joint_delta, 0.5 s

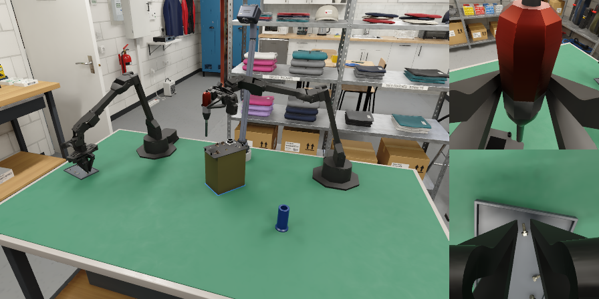R joints -29 14 112 -1 54 -116, 385 -654 787, -1 -1 -100, 100 -5 -1, 11. L joints 82 20 61 -62 58 -112, 289 -81 1131, 82 -48 -32, -50 -87 3, 33. Camera 1341 318 1507, -85 -26 -45, -29 96 0

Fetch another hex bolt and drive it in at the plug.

R500510503503492529500 L500500500500500500490
